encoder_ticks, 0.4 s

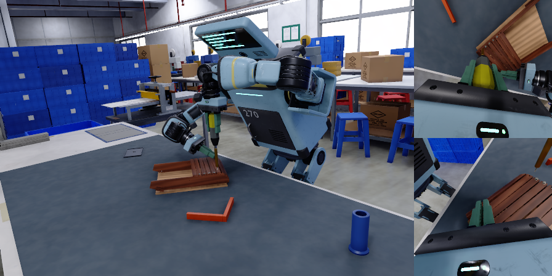R joints 76 38 -60 108 -68 71 -67, 374 -34 81, -44 75 -50, 86 51 0, 4. L joints 139 30 -94 107 107 -91 82, 459 101 237, 1 0 -100, 10 -100 0, 33. Torso joints 363. Base. Camera 1129 1002 513, -56 -79 -27, -80 59 -8
2918,2482,1362,3278,1274,2851,1284,4,3635,2391,982,3266,3270,1016,2983,33,363,0,0,2048

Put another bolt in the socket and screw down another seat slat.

2918,2482,1362,3278,1274,2851,1284,7,3634,2393,982,3270,3269,1017,2986,1,363,0,0,2048
